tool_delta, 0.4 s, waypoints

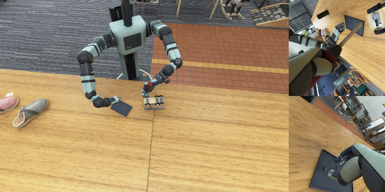R -232 949 469, 3 100 3, 76 -4 65, 0, tips 15 30 91, 15 49 92, 5 36 62, -8 34 55. L 10 749 419, -21 44 -87, 94 -16 -31, 0, tips 15 -54 98, 18 -64 105, 4 -33 102, -10 -49 102. Base. Camera 983, -1 87 49, 100 1 0

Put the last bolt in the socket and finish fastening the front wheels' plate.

R498493514502500502500t500500500i500500500m500500500r500500500 L513507508487494519500t502477483i500507499m501507496r500499500 B500500500
